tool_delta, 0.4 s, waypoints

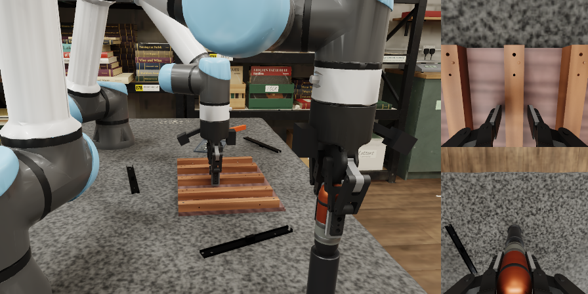R 147 217 412, -1 100 0, 9 0 -100, 35. L -11 341 856, 0 100 0, -13 0 99, 42. Camera 379, 0 30 95, 100 -1 0

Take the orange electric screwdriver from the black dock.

R500500440500500500490 L497523454500500502500
